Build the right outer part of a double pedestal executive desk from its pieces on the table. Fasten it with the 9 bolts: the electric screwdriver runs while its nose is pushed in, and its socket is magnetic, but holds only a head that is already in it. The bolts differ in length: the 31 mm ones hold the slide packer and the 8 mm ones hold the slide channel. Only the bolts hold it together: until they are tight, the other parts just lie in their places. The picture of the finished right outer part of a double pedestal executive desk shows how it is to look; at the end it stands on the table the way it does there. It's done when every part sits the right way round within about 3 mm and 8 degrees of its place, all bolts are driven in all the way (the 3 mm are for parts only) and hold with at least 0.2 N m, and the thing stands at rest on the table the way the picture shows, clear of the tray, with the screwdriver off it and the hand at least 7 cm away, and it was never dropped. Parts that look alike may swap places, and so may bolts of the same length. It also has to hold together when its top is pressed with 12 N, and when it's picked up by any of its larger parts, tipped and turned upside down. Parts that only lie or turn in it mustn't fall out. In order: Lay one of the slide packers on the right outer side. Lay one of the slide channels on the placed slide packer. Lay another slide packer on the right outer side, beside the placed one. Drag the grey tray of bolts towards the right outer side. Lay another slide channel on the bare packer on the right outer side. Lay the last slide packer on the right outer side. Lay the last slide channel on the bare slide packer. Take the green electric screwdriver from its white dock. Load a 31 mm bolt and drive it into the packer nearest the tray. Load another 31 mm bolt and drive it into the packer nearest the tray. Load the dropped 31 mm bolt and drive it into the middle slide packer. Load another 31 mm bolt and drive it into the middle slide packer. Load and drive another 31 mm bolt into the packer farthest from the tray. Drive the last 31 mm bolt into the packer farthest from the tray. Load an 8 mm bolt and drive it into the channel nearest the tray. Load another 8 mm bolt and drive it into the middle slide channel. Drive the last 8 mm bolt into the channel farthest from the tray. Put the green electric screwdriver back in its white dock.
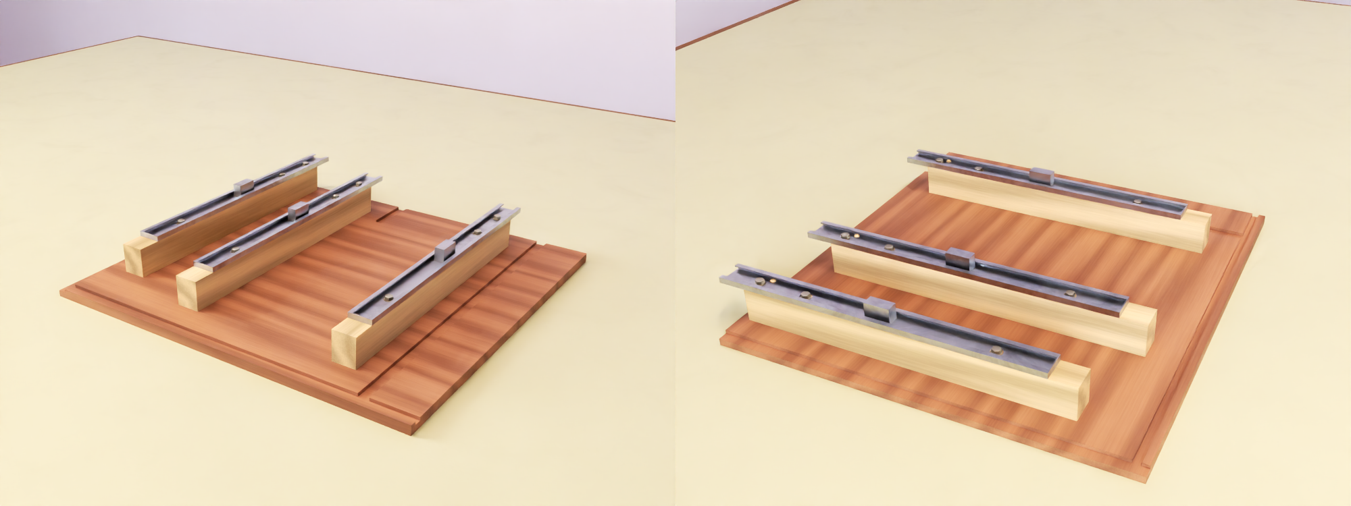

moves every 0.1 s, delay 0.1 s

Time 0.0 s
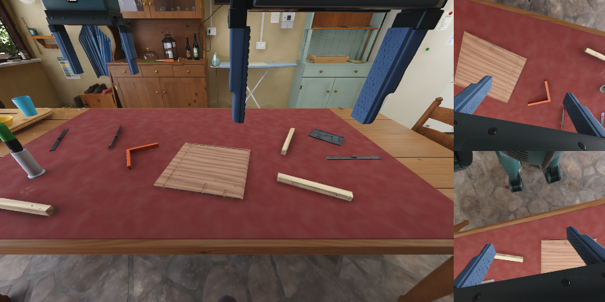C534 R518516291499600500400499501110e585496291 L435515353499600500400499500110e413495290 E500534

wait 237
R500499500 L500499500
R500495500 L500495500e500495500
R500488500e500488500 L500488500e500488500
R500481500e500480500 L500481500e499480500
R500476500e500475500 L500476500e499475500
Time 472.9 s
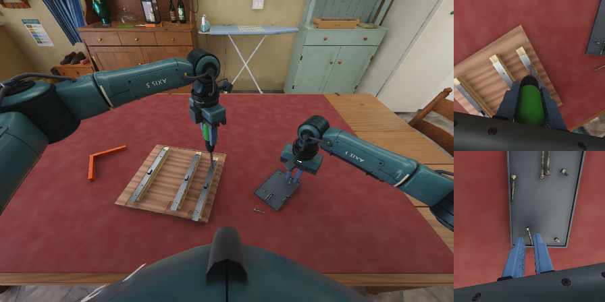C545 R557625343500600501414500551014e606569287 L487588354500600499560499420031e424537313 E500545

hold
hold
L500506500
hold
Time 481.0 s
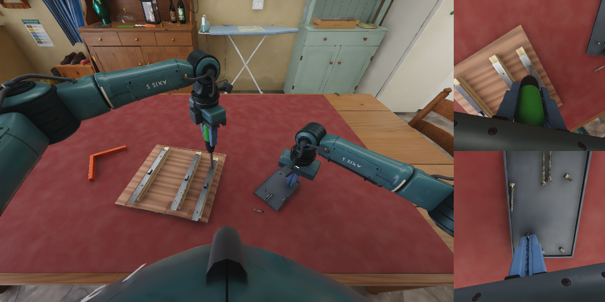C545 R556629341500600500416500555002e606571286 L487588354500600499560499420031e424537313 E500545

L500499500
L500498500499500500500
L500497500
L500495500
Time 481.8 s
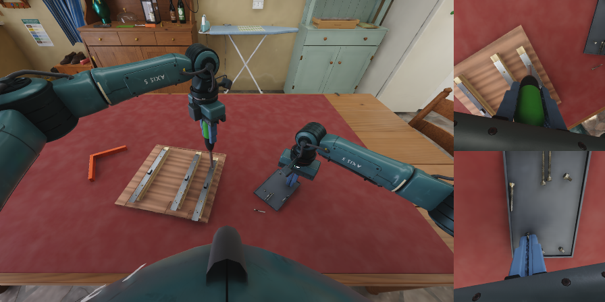C545 R556629341500600500416500555002e606571286 L487585353501600499560498420031e424536312 E500545

hold
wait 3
Re502493502
hold
hold
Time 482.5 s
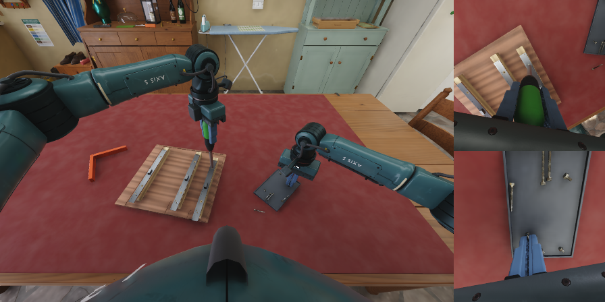C545 R556629341500600500416500555002e607569287 L487586353501600499560498420031e424536312 E500545

hold
hold
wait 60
R500501500 L500497500
R500498500 L500495500
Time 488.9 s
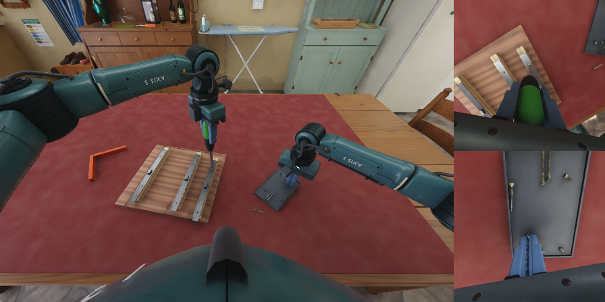C545 R556629341500600500416500555002e607569286 L487585353501600498560498420031e424536312 E500545

R499491500500501501500 L500492501
R497483499500503504500 L500490500
R492479497499506509500 L501489500
R487477496499510515500 L501490500501499500500
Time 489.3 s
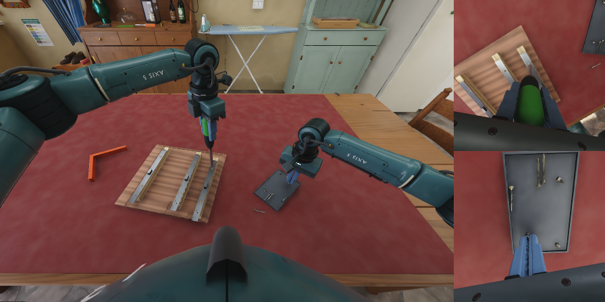C545 R554623341493600500419494559002e609567286 L487582353501600498560498420031e424534312 E500545

R481478494498512519500 L501488498500497500500
R477480492496514522500 L502484496500493500500
R474482492494515524500 L505477493500489500500
R472485491493515525500 L508469489500485500500
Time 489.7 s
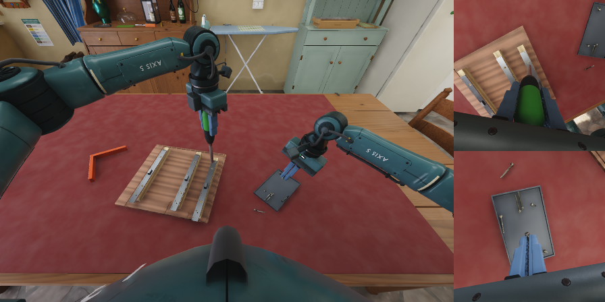C545 R544614338461592499439475575002e613569280 L488575352501600499568499426031e425531312 E500545

R471487491492514525500 L511466484500482501500
R470488490491513525500 L515467479500481501500
R469490489490512525500 L519471474500480500500e508476497
R470492489489512525500 L521475470500480500500
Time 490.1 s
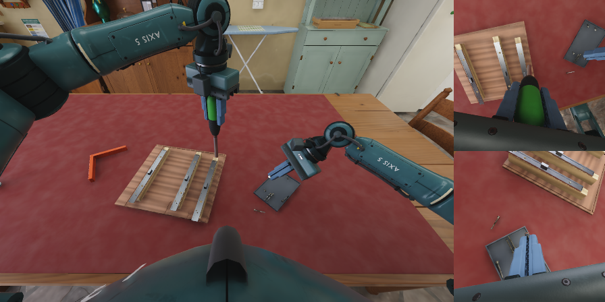C545 R530608333429571499467468589002e614574273 L495560343501600500586499449031e427521311 E500545

R470492489487511525500 L522481468500480501500
R471492490487509524500 L523487468500481501500
R472493490486507524500 L521493471500483500500
R472493490486506524500 L517499477500487500500
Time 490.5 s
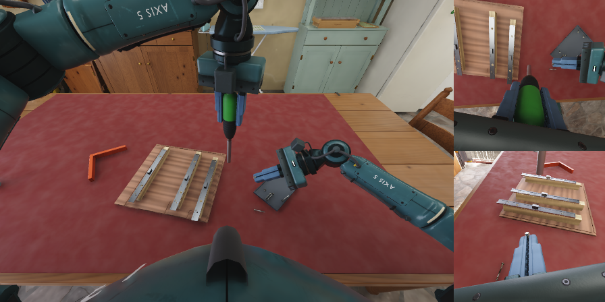C545 R517604329408540500491479597002e611583267 L504554329500600500597500475031e433515311 E500545

R475494491487505522500 L512504484500491500500
R479495492488504519500 L506508492500495500500
R484496493490502515500 L502508497
R489497496494501510500 L501506499500499499500
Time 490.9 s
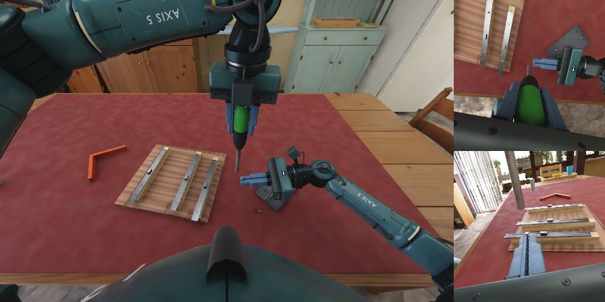C545 R508602325401511501500497600002e604593262 L508557325500600500599501484031e435516311 E500545

R494498497497500505500 L500504500
hold
R500500500
R500500500500500500500
hold
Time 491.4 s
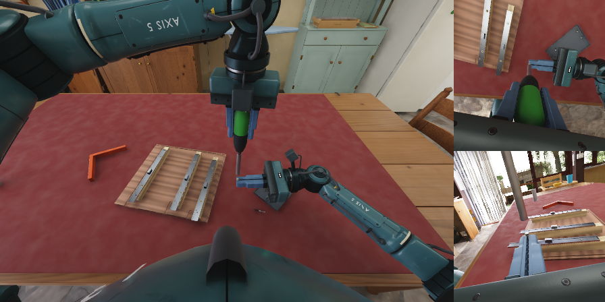C545 R506601324400507501501499600002e603594261 L507558325500600500599500485031e434516311 E500545

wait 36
L500500500
L500505499
L500510498
L501509499
L501506500
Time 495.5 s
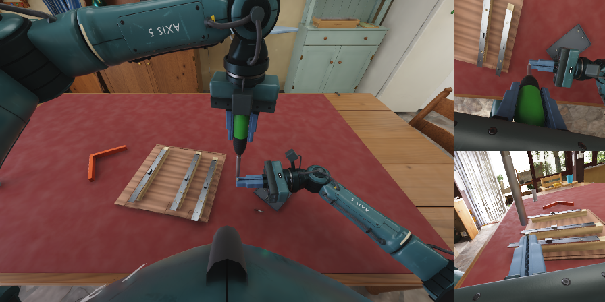C545 R506601324400507501501499600002e603594261 L508561324500600500599500485031e434518312 E500545

hold
hold
hold
hold
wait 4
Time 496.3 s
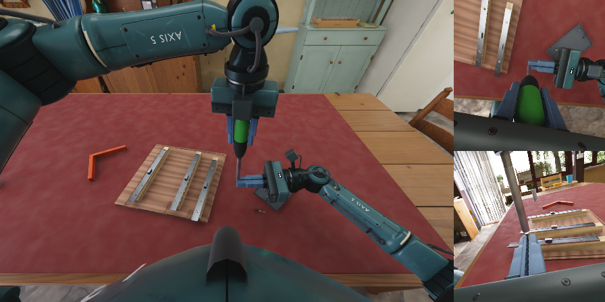C545 R506601324400507501501499600002e603594261 L508562324500600500599500485031e434519312 E500545

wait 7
L499501500
hold
L499501500
L500501500
L500502499
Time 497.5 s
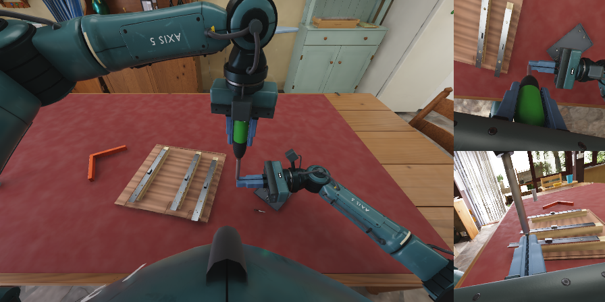C545 R506601324400507501501499600002e603594261 L507563324500600500599500485031e434519312 E500545

L500502499500502500500
L500502500500507500500
L500501500500511501500
L501500500500512501500
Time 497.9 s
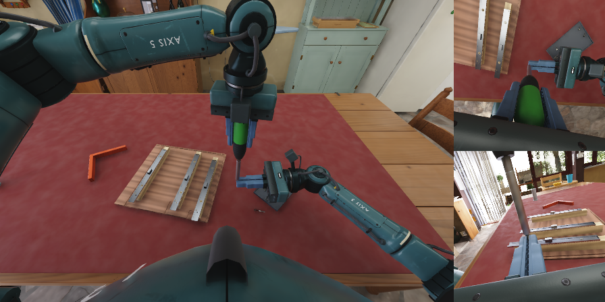C545 R506602324400507501501499600002e603594261 L507564324501600500598500478031e434520312 E500545

L501501500500513501500
L501501500500513500500
L500500500500512500500
L500500500500512500500
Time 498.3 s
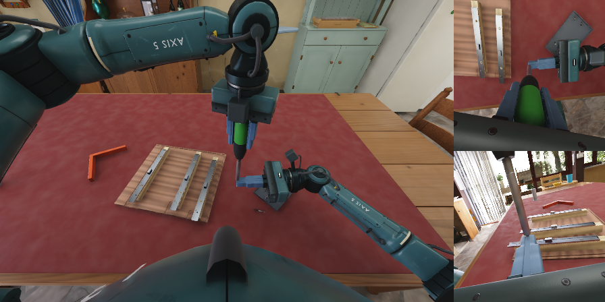C545 R506601324400507501501499600000e603594261 L508564324500600500591500459031e434520312 E500545

L500500500500512500500
L500500500500512500500
L501500500500513500500
L501501500500512500500
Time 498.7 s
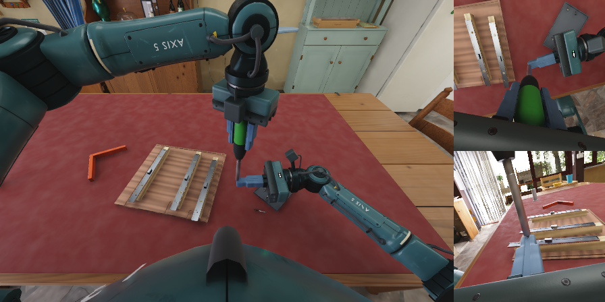C545 R506601324400507501501499600000e603594261 L508564324500600500582501443031e435521313 E500545

L500501500500512500500
L500501499500513499500
L500501499500512499500
L500500500500512500500
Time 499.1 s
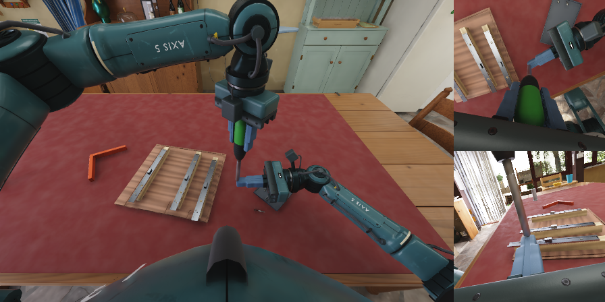C545 R506602324400507501501499600000e603594261 L508564324500600500569500428031e434522313 E500545

L501500500500513500500
L500501500500512500500
L500500500500512499500
L500500500500512499500
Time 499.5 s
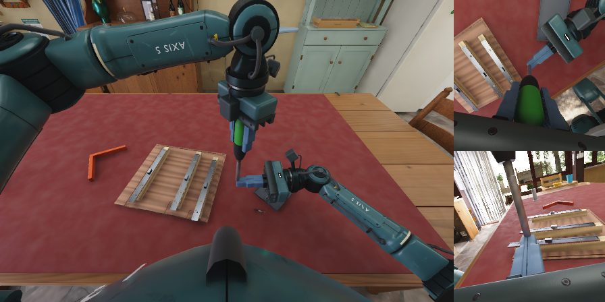C545 R506601324400507501501499600000e603594261 L508565324499600500554501416031e434523313 E500545

L500501500500512500500
L500501500500512500500
L500500500500508500500
L500500500500496500500
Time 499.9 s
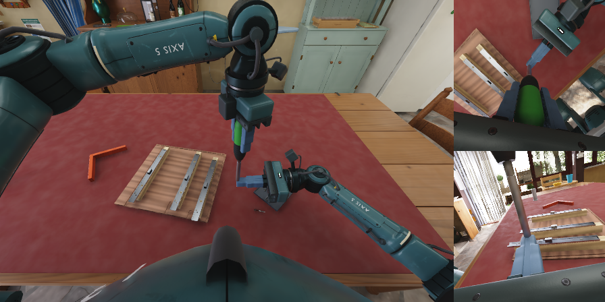C545 R506602324400507501501499600000e603594261 L508565324500600501538501408031e434523313 E500545

L500501500500485500500
L500501500500482500500
L500500500500485500500
L500500500500491500500
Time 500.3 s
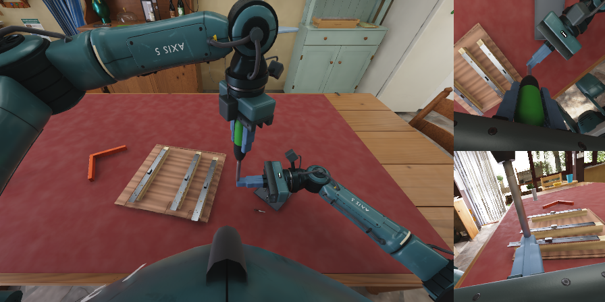C545 R506602324400507501501499600000e603594261 L508565324500600500556500417031e435523313 E500545

hold
hold
hold
hold
hold
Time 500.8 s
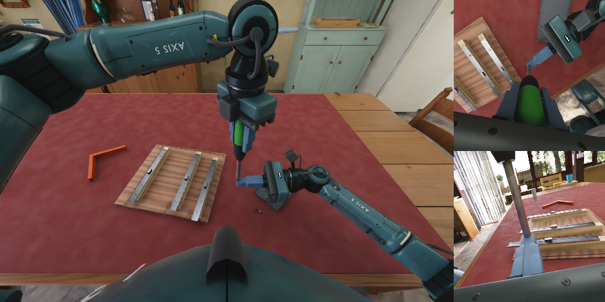C545 R506601324400507501501499600000e603594261 L508565324500600500560500420031e435522313 E500545

hold
hold
hold
hold
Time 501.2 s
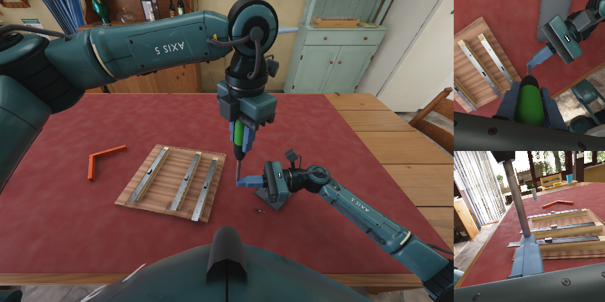C545 R506601324400507501501499600000e603594261 L508565324500600500560500420031e435522313 E500545

hold
hold
hold
hold
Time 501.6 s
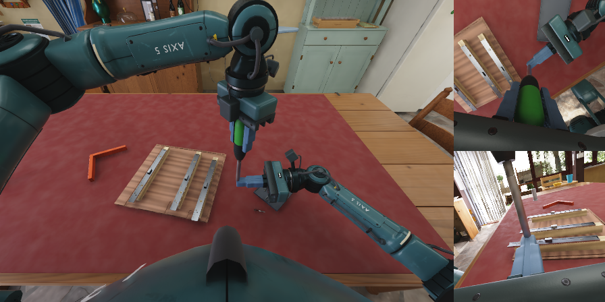C545 R506601324400507501501499600000e603594261 L508565324500600500560500420031e435522313 E500545

hold
hold
hold
hold
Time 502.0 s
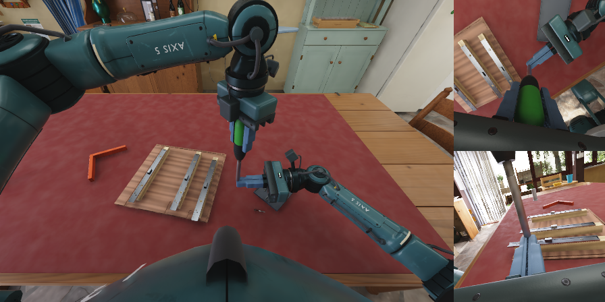C545 R506601324400507501501499600002e603594261 L508565324500600500560500420031e435522313 E500545

R500500500500500500508
hold
R499500499
hold
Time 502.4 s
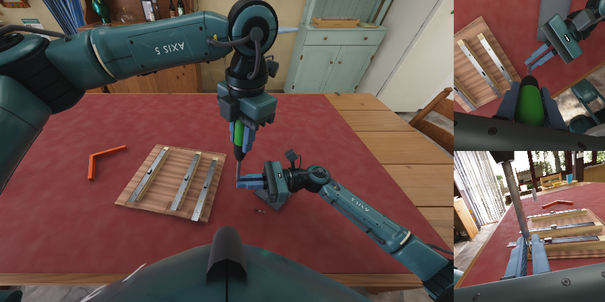C545 R506602324400507501501499600009e603594261 L508565324499600500560500420031e435523313 E500545

R500500499
hold
L500500500
hold
hold
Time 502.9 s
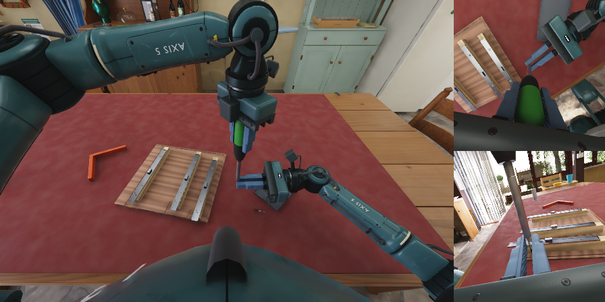C545 R506602324400507501501499600009e603594261 L508565324500600500560500420031e434523313 E500545

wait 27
R501500500
R504499500
R508499500 L498500500
R512500499499500498500 L494500499
R514502498499501494505 L488501499
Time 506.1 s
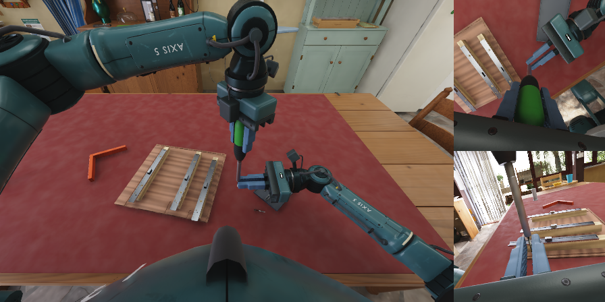C545 R509602324400507501501500600009e605593260 L507565324500600500560500420031e433523313 E500545

R514504496499501489500 L482501498
R512507495498500483503 L475502497499500500500
R509509494497500478500 L469503496
R507511493497501475500 L466505495
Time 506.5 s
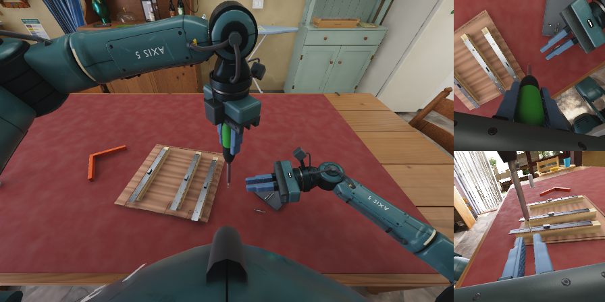C545 R514604322404528501502502600013e613584262 L498566323500600500560500420031e423524311 E500545

R507511493497501474500 L467507495
R507511493497501473500 L471509496
R507512493497502473500 L476511497499500500500
R507512494498503473504 L483512497
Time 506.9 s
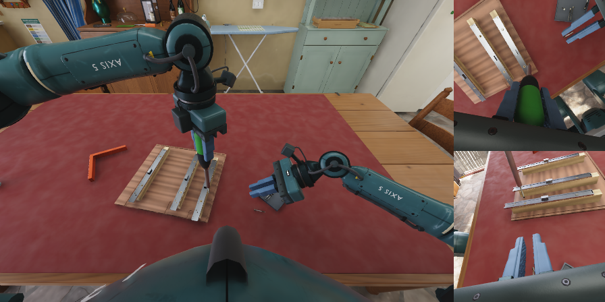C545 R517609319422563501505505600013e616574270 L484570321500600499560500420031e410528307 E500545

R508513495498503472500 L490510498
R509513496498503472500 L495508499
R509512497498503472497 L498505500
R508512497498503472500 L500502500
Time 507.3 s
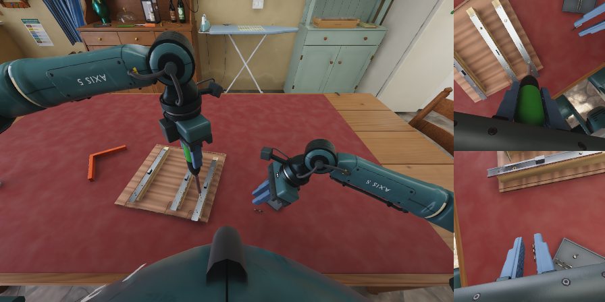C545 R521615317455589502512504599017e610572281 L480575320500600499560499420031e407530306 E500545

R507512497499504473500 L500500500
R507512498500503477500 L500500500
R506512499500502482500
R504512499500501488500
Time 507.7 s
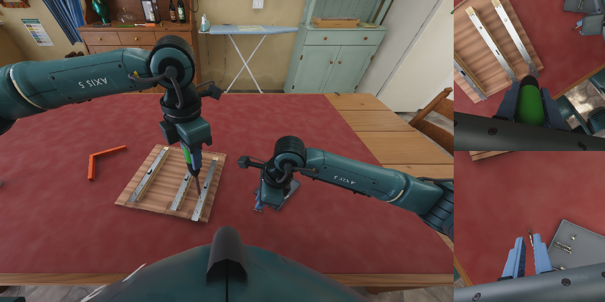C545 R524620316491600502518500598014e599572291 L480575320500600499560499420031e407530306 E500545

R501511499500501494500
R500509499
R500507499
R500504500
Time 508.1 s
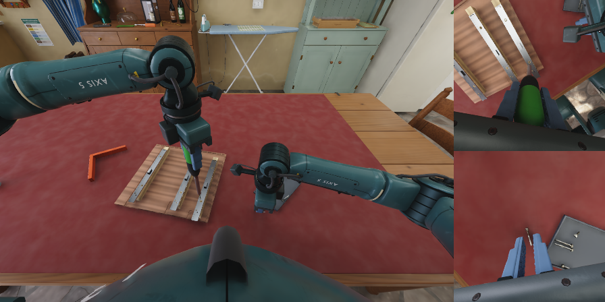C545 R525624316499600502520498598014e597573292 L480575320500600499560499420031e407530306 E500545

hold
hold
hold
hold
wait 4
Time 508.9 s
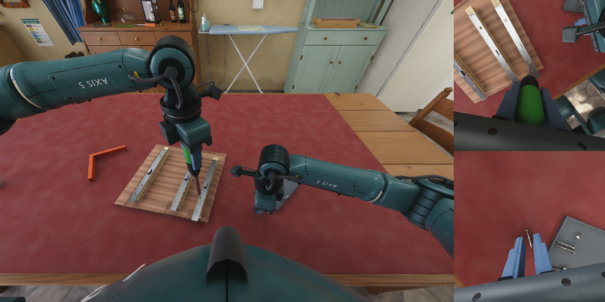C545 R525625316499600502520498598014e597573292 L480575320500600499560499420031e407530306 E500545

hold
hold
hold
hold
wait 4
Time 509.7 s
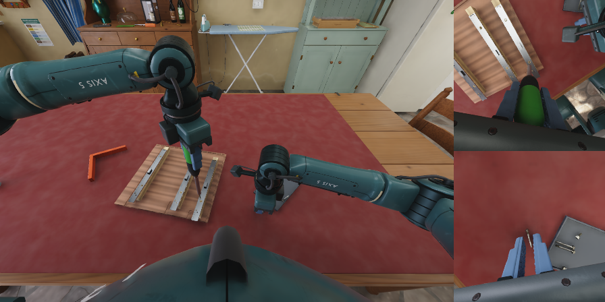C545 R525625316499600502520498598014e597573292 L480575320500600499560499420031e407530306 E500545

hold
hold
hold
hold
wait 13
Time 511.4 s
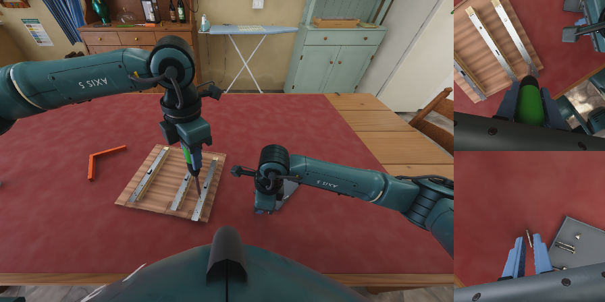C545 R525625316499600502520498598014e597573292 L480575320500600499560499420031e407530306 E500545

hold
L500500500
L500504501
L501506501
L501505500
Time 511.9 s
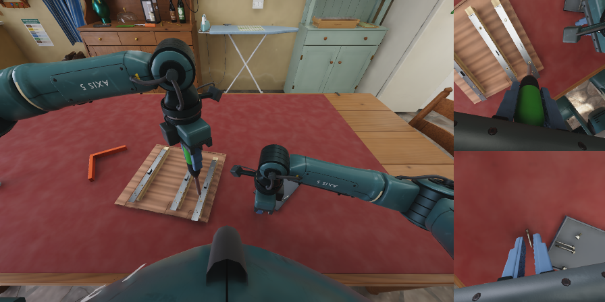C545 R525625316499600502520498598014e597573292 L480577321500600499560499420031e407531306 E500545

L500503500
hold
hold
hold
hold
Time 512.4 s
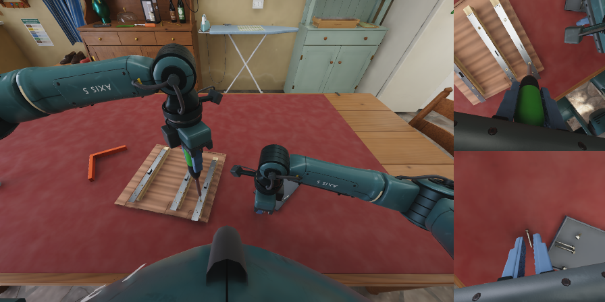C545 R525625316499600502520498598014e597573292 L480578321500600499560499420031e407532306 E500545

hold
hold
hold
hold
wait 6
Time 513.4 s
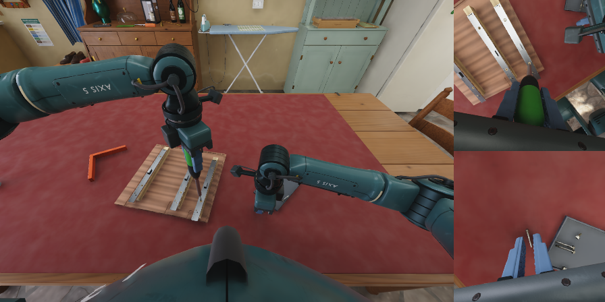C545 R525625316499600502520498598014e597573292 L480578321500600499560499420031e407532306 E500545

hold
hold
hold
hold
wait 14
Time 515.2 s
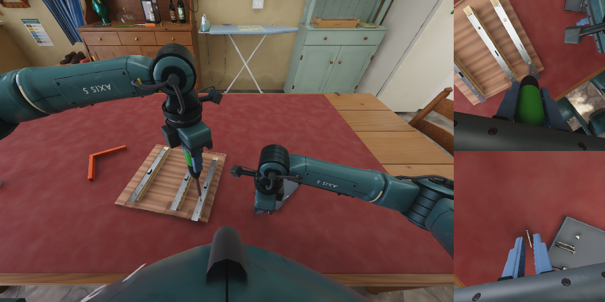C545 R525625316499600502520498598014e597573292 L480578321500600499560499420031e407532306 E500545

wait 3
L500500499
L500501499
L500502499
L500502500
L500502500
